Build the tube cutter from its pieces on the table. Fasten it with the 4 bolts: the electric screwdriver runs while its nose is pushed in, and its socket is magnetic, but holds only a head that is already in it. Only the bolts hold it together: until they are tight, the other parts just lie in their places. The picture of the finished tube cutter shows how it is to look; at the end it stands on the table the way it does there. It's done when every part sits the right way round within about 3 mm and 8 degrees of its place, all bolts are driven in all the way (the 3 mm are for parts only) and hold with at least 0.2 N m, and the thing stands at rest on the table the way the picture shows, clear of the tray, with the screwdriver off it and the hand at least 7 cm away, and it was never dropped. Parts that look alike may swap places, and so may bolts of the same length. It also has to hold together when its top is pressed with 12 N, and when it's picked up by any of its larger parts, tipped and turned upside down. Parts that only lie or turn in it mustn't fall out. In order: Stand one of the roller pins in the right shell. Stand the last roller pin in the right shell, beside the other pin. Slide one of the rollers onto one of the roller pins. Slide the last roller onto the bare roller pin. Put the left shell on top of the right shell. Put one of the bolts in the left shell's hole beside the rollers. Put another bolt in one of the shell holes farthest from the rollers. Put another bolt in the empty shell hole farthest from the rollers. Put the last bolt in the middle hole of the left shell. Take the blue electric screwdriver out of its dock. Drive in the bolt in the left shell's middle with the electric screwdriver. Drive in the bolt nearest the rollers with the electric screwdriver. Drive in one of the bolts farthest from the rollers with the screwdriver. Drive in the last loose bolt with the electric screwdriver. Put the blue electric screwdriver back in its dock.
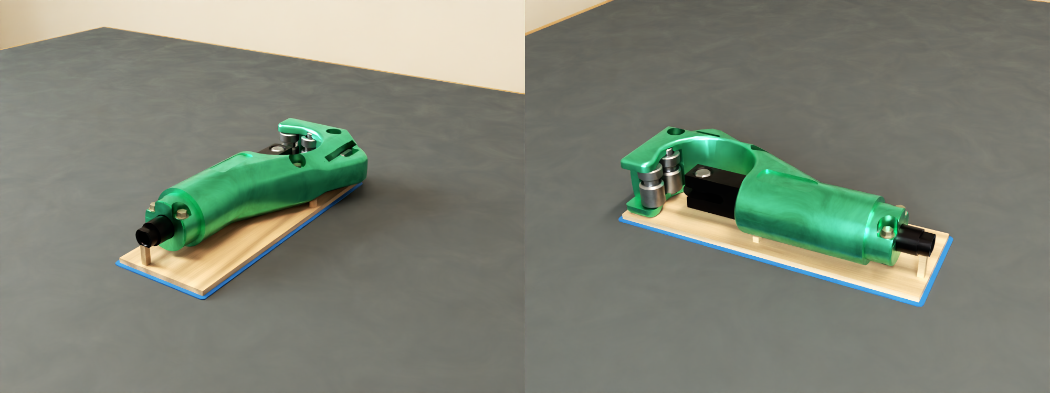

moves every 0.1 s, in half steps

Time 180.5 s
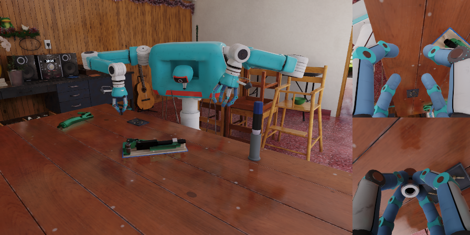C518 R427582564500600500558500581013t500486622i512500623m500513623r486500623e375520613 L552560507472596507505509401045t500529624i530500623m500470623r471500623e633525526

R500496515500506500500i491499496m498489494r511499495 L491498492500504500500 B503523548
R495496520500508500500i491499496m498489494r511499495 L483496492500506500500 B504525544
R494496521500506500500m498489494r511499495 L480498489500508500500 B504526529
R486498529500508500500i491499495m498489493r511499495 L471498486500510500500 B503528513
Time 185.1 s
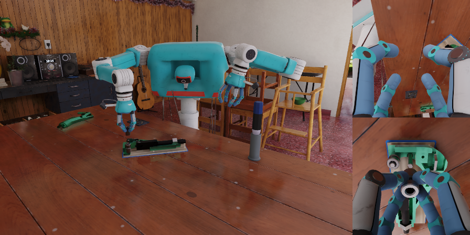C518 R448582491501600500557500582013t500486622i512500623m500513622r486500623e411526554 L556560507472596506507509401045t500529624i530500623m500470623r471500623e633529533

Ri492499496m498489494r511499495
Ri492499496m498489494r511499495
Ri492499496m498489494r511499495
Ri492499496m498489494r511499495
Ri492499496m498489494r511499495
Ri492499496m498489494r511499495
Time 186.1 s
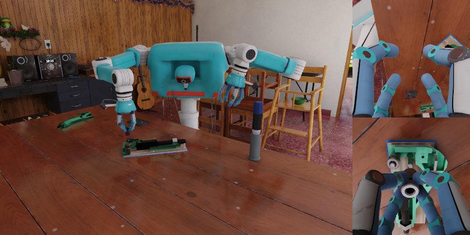C518 R448582491501600500557500582013t500486622i512500623m500513622r486500623e411526554 L556560507472596506507509401045t500529624i530500623m500470623r471500623e633529533

R501504502503500497500i492499496m498489494r511499495
R498508501503500497500i492499496m498489494r511499495
R499508502i492499496m498489494r511499494
R499506502i492499496m498489494r511499494
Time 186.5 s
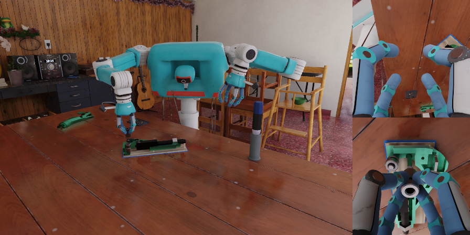C518 R448585491503600502557497582013t500486622i512500623m500513622r486500623e412527554 L556560507472596506507509401045t500529624i530500623m500470623r471500623e633529533

R501506502i492499496m498489494r511499495
R501508502i492499496m498489494r511499495
R501508502i492499496m498489494r511499495
R501506502i492499496m498489494r511499495
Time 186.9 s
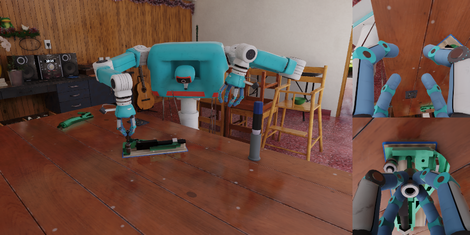C518 R448587491503600502557497582013t500486622i512500623m500513622r486500623e412528554 L556560507472596506507509401045t500529624i530500623m500470623r471500623e633529533

R501506502i492499496m498489494r511499495
R499506502i492499496m498489494r511499495
R499506502i492499496m498489494r511499495
R501506502i492499496m498489494r511499495
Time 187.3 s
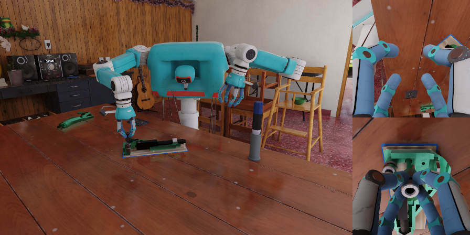C518 R448589491503600501557497582013t500486622i512500623m500513622r486500623e412530554 L556560507472596506507509401045t500529624i530500623m500470623r471500623e633529533

R502506501i492499496m498489494r511499495
R501508502i492499496m498489494r511499494
R498508501i492499496m498489494r511499494
R500506500i492499496m498489494r511499495
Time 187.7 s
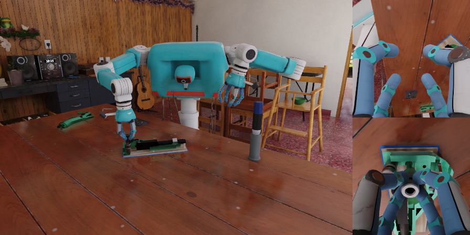C518 R447592491503600501557497582013t500486622i512500623m500513622r486500623e412531554 L556560507472596506507509401045t500529624i530500623m500470623r471500623e633529533

R500504500i492499496m498489494r511499495
R498504501i492499496m498489494r511499495
R498504501i492499496m498489494r511499495
R500504500i492499496m498489494r511499495
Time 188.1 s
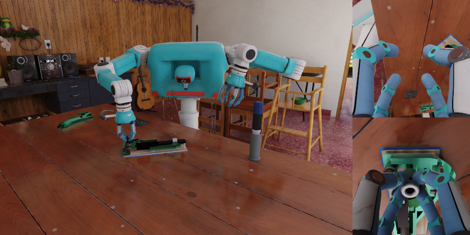C518 R447593491503600501557497582013t500486622i512500622m500513622r486500623e413531554 L556560507472596506507509401045t500529624i530500623m500470623r471500623e633529533

R500504500i492499496m498489494r511499495
R498504501i492499496m498489494r511499495
R499506502i492499496m498489494r511499495
R501508502i492499496m498489494r511499494
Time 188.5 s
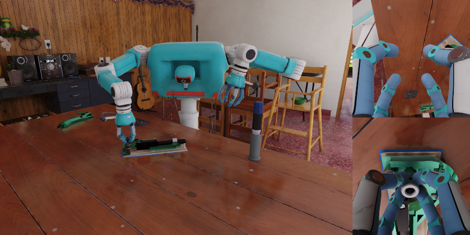C518 R447595491503600502557497582013t500486622i512500622m500513622r486500623e413532554 L556560507472596506507509401045t500529624i530500623m500470623r471500623e633529533

R501508502i492499496m498489494r511499494
R501506502i492499496m498489494r511499495
R501506502i492499496m498489494r511499495
R501508502i492499496m498489494r511499495
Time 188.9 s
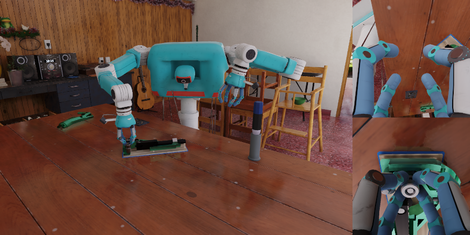C518 R447597491503600501557497582013t500486622i512500623m500513622r486500623e414534554 L556560507472596506507509401045t500529624i530500623m500470623r471500623e633529533

Ri492499496m498489494r511499495
Ri492499496m498489494r511499495
Ri492499496m498489494r511499495
Ri492499496m498489494r511499495
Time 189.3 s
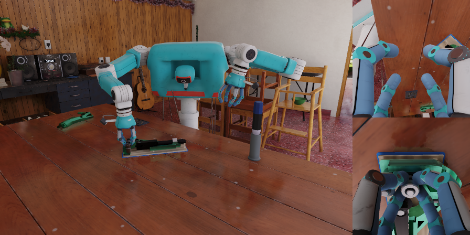C518 R447598491503600501557497582013t500486622i512500622m500513622r486500623e414534554 L556560507472596506507509401045t500529624i530500623m500470623r471500623e633529533

Ri492499496m498489494r511499495
Ri492499496m498489494r511499495
Ri492499496m498489494r511499494
Ri492499496m498489494r511499494
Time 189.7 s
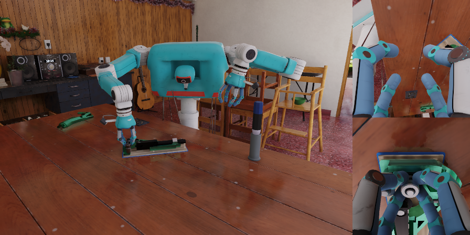C518 R447598491503600501557497582013t500486622i512500622m500513622r486500623e414534554 L556560507472596506507509401045t500529624i530500623m500470623r471500623e633529533

Ri492499496m498489494r511499495
Ri492499496m498489494r511499495
Rt500504498i496499498m499494497r506499497
Rt500501500i499500500m500499500r501500500
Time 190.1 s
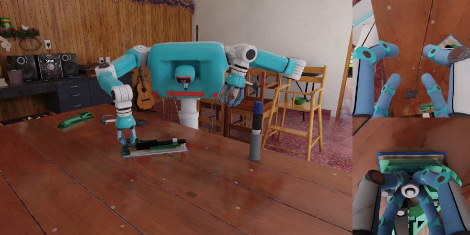C518 R447598491503600501557497582013t500486622i512500623m500513623r486500623e414534554 L556560507472596506507509401045t500529624i530500623m500470623r471500623e633529533

R501494502t500499500i501500500m500501500r499500500
Rt500497500i503500500m500503500r498500500
R501494502t500496499i504500499m500503499r497500499
Rt500493500i509500500m500508500r493500500
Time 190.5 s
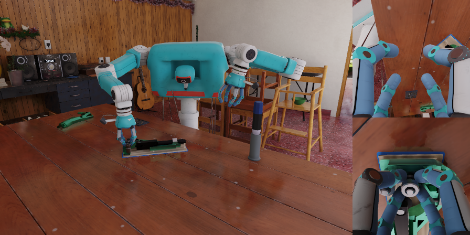C518 R447598491503600502557497582020t500482622i516500622m500516623r483500623e414534554 L556560507472596506507509401045t500529624i530500623m500470623r471500623e633529533

Rt500491500i511500500m500510500r489500499
Rt500494501r491500500
Rr495500501
Rt500499501i502500501r499500501
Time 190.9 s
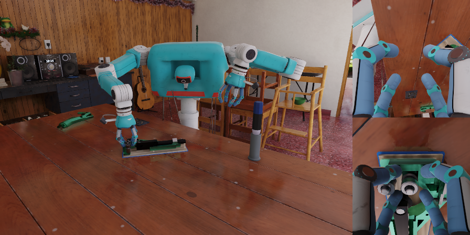C518 R447598491503600501557497582036t500475623i525500623m500525623r474500623e414534554 L556560507472596506507509401045t500529624i530500623m500470623r471500623e633529533

hold
hold
hold
hold
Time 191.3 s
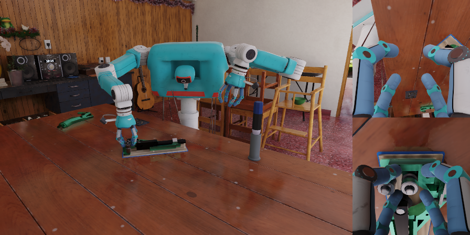C518 R447598491503600501557497582037t500475623i526500623m500525623r474500623e414534554 L556560507472596506507509401045t500529624i530500623m500470623r471500623e633529533

hold
hold
hold
hold
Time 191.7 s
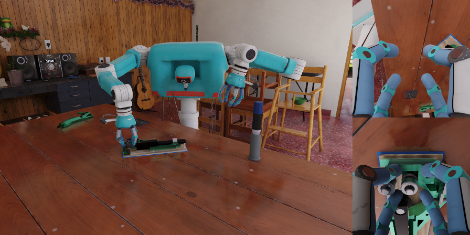C518 R447598491503600501557497582037t500475623i526500623m500525623r474500623e414534554 L556560507472596506507509401045t500529624i530500623m500470623r471500623e633529533

hold
hold
hold
hold
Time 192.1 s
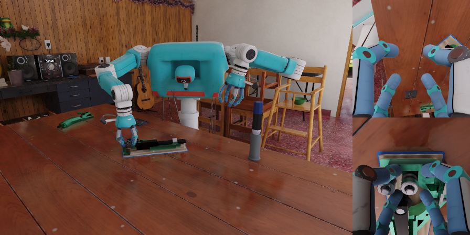C518 R447598491503600501557497582037t500475623i526500623m500525623r474500623e414534554 L556560507472596506507509401045t500529624i530500623m500470623r471500623e633529533

hold
hold
hold
hold
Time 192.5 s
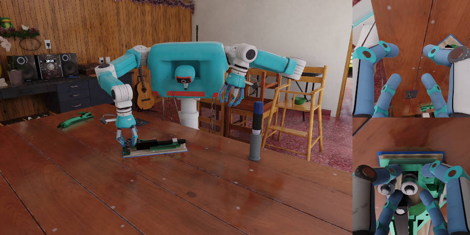C518 R447598491503600501557497582037t500475623i526500623m500525623r474500623e414534554 L556560507472596506507509401045t500529624i530500623m500470623r471500623e633529533

hold
hold
hold
hold
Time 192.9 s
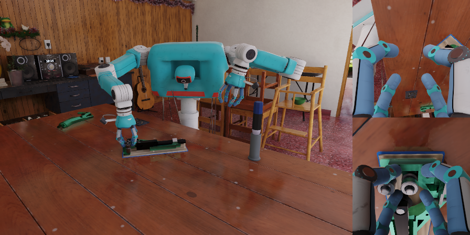C518 R447598491503600501557497582037t500475623i526500623m500525623r474500623e414534554 L556560507472596506507509401045t500529624i530500623m500470623r471500623e633529533

hold
hold
hold
hold
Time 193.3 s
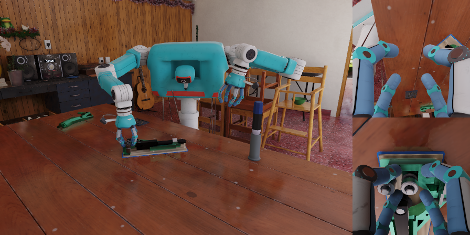C518 R447598491503600501557497582037t500475623i526500623m500525623r474500623e414534554 L556560507472596506507509401045t500529624i530500623m500470623r471500623e633529533

hold
hold
hold
hold
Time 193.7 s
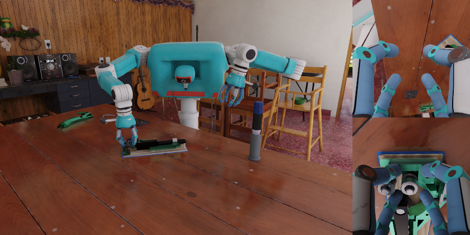C518 R447598491503600501557497582037t500475623i526500623m500525623r474500623e414534554 L556560507472596506507509401045t500529624i530500623m500470623r471500623e633529533

hold
hold
hold
hold
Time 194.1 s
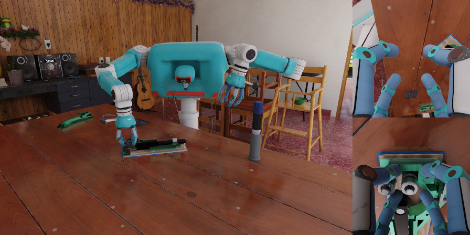C518 R447598491503600501557497582037t500475623i526500623m500525623r474500623e414534554 L556560507472596506507509401045t500529624i530500623m500470623r471500623e633529533

hold
hold
hold
hold
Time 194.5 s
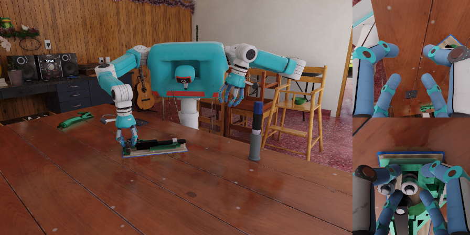C518 R447598491503600501557497582037t500475623i526500623m500525623r474500623e414534554 L556560507472596506507509401045t500529624i530500623m500470623r471500623e633529533

hold
hold
hold
hold
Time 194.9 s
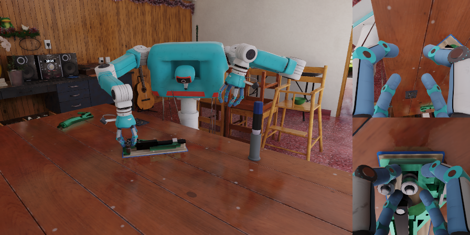C518 R447598491503600501557497582037t500475623i526500623m500525623r474500623e414534554 L556560507472596506507509401045t500529624i530500623m500470623r471500623e633529533

hold
hold
hold
hold
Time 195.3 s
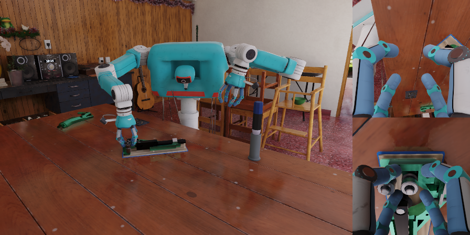C518 R447598491503600501557497582037t500475623i526500623m500525623r474500623e414534554 L556560507472596506507509401045t500529624i530500623m500470623r471500623e633529533

hold
hold
hold
hold
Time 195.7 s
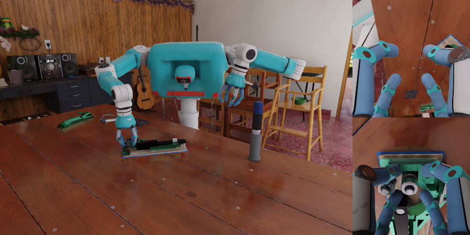C518 R447598491503600501557497582037t500475623i526500623m500525623r474500623e414534554 L556560507472596506507509401045t500529624i530500623m500470623r471500623e633529533

hold
hold
hold
hold
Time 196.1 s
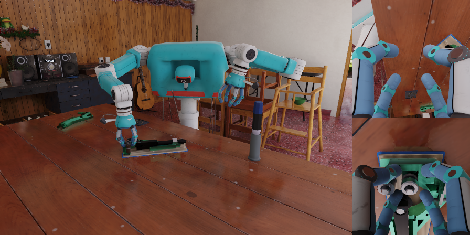C518 R447598491503600501557497582037t500475623i526500623m500525623r474500623e414534554 L556560507472596506507509401045t500529624i530500623m500470623r471500623e633529533

hold
hold
hold
hold
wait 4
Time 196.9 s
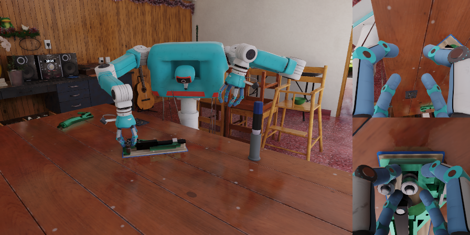C518 R447598491503600501557497582037t500475623i526500623m500525623r474500623e414534554 L556560507472596506507509401045t500529624i530500623m500470623r471500623e633529533

R500492500
R500476500
R499460502t500499500i501500500m500501501r499500500
R494448508500498500500
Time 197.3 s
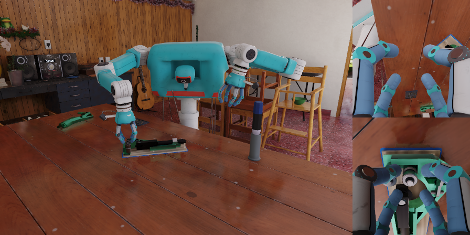C518 R447592491503600501557497582038t500474623i526500623m500526623r474500623e413532554 L556560507472596506507509401045t500529624i530500623m500470623r471500623e633529533

R484446517500496500500t500497500i503500500m500503500r497500500
R466464535500490500500t500497500
R448484551500486500500t500495500i505500500m500505500r496500500
R437494562500484500500t500496500i505500500m500505500r496500500
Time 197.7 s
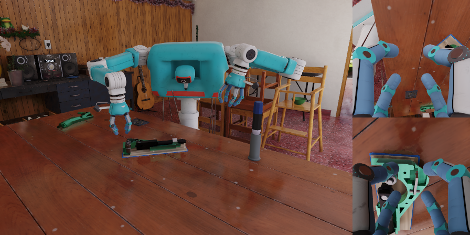C518 R438586499503600501550498587046t500470623i530500624m500530623r471500623e403528559 L556560507472596506507509401045t500529624i530500623m500470623r471500623e633529533

R432496568500482500500t500496500i505500500m500505500r495500500
R432496568500480500500t500495500i505500500m500505500r494500500
R430496566500480500500i504500500m500504500
R430498568500480500500t500494500i506500500m500506500r494500500
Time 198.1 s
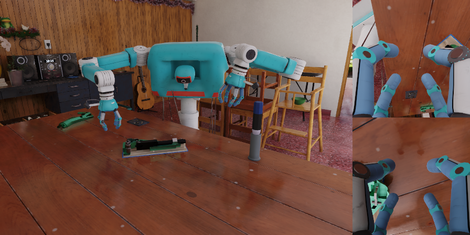C518 R424586512502600501538498592056t500465623i535500624m500534623r465500623e387526574 L556561507472596506507509401045t500529624i530500623m500470623r471500623e633529533

R430496568500480500500
R432494568500480500500t500494500i507500500m500507500r494500500
R434492567500482500500i505500500m500505500
R434494567500482500500t500494500i507500500m500507500r493500500
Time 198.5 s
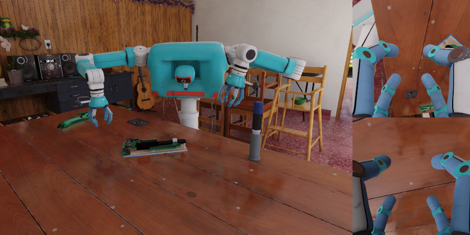C518 R407585529502600500523499597070t500458623i542500624m500542623r459500623e376521591 L556561507472596506507509401045t500529624i530500623m500470623r471500623e633529533

R430496568500480500500
R429496569500480500500t500493500i507500500m500507500r493500500
R430494566500482500500
R428494567500482500500t500493500i507500500m500507500r493500500
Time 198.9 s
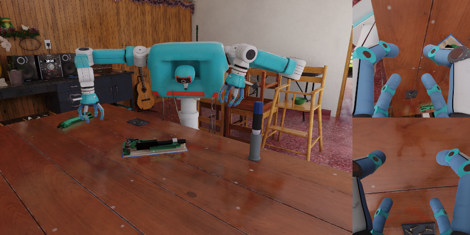C518 R391585544502600500508499600084t500451624i549500624m500549623r452500624e371515608 L556561507472596506507509401045t500529624i530500623m500470623r471500623e633529533

R430496568500480500500
R430498568500480500500t500494500i506500500m500507500r493500500
R430498568500482500500t500495500i505500500
R430496566500482500500t500494500i507500500m500506500r493500500
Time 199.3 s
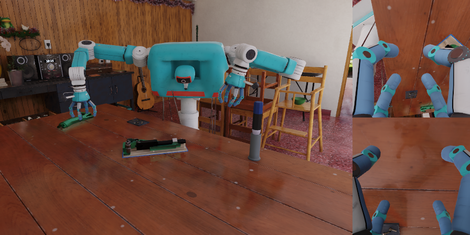C518 R376585558501600500493500600098t500444624i555500624m500556623r445500624e370506623 L556561507472596506507509401045t500529624i530500623m500470623r471500623e633529533

R431496564500480500500
R431498564501480502500t500494499i506500499m500507499r494500499
R432498566501480502500t500496499m500504499
R432496568500480500500t500494500i507500500m500507500r493500500
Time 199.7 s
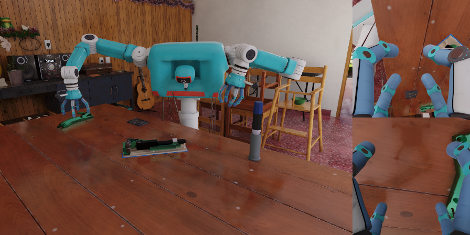C518 R360585573501600501478500598110t500438623i562500623m500562623r438500623e372497633 L556561507472596506507509401045t500529624i530500623m500470623r471500623e633529533

R432496568500482500500t500497500i504500500m500504500r496500500
R430498568498482501500t500494500i507500500m500507500r493500500
R434502565498480501500t500497500i503500500m500503500r497500500
R440510559500482500500t500494500i506500500m500506500r494500500
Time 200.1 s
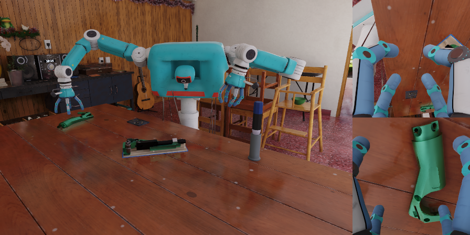C518 R345586587500600499464501593124t500432623i569500623m500569623r431500623e375491638 L556560507472596506507509401045t500529624i530500623m500470623r471500623e633529533

R453522547500486500500t500497500i503500500m500503500r497500500
R469538530501490502500t500497500i503500500m500503500r497500500
R482548516
R494542508t500499500
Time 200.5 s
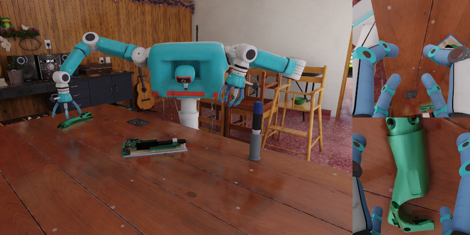C518 R339595593500600500459500591126t500428623i573500623m500573623r427500623e374495637 L556561507472596506507509401045t500529624i530500623m500470623r471500623e633529533

R499530504
R501512502500500500500
R501502502
hold
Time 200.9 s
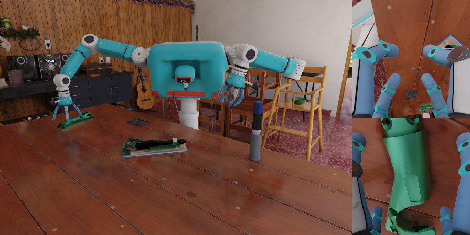C518 R339599593500600500459500591126t500427623i573500623m500573623r427500623e373498636 L556561507472596506507509401045t500529624i530500623m500470623r471500623e633529533

hold
hold
hold
hold
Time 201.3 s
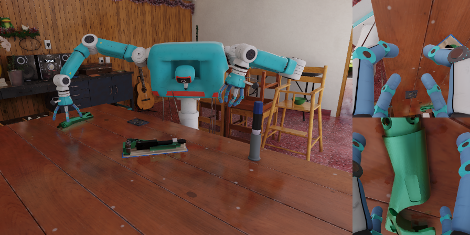C518 R339599593500600500459500591126t500427623i573500623m500573623r427500623e373498636 L556561507472596506507509401045t500529624i530500623m500470623r471500623e633529533

hold
hold
hold
R501506502
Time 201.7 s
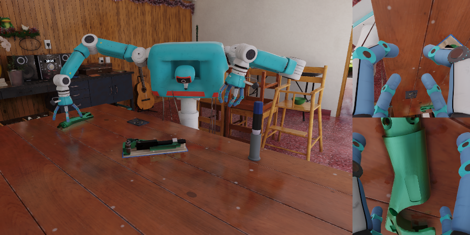C518 R339599593500600500459500591126t500427623i573500623m500573623r427500623e373498636 L556561507472596506507509401045t500529624i530500623m500470623r471500623e633529533

R501520504499498498500
R501528504
R501526502
R501518504
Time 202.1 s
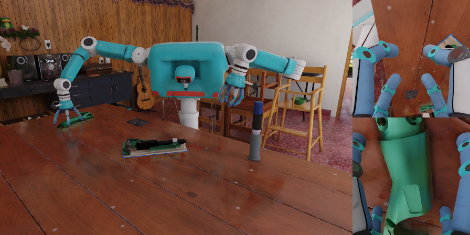C518 R339605593501600500458501591126t500427623i573500623m500573623r427500623e372501635 L556561507472596506507509401045t500529624i530500623m500470623r471500623e633529533

R501512502
R498506501
R500502500
hold
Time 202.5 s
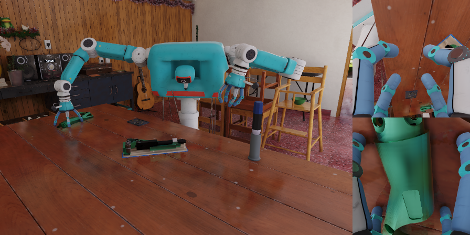C518 R339607593501600500458501591126t500427623i573500623m500573623r427500623e371503634 L556561507472596506507509401045t500529624i530500623m500470623r471500623e633529533

hold
Rt500502500i498500500m500498500r502500500
Rt500506500i495500500m500494500r505500500
Rr505500500
